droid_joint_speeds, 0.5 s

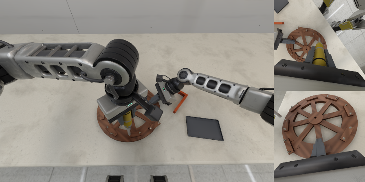R joints 51 34 -78 75 106 -57 -82, 433 -65 26, -15 66 -73, 97 23 1, 0. L joints 75 21 -83 127 -100 99 -39, 274 32 203, 0 0 -100, -60 80 0, 30. Torso joints 443. Base. Head 0 53. Camera 113 0 548, 60 0 -80, 0 -100 0

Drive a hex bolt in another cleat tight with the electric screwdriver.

[0.00, 0.00, 0.00, 0.00, 0.00, 0.00, 0.00, 1.00, -0.05, 0.00, -0.06, -0.02, -0.08, -0.04, -0.03, 0.82, 0.000, 0.000, 0.000, 0.000, 0.00, 0.00]
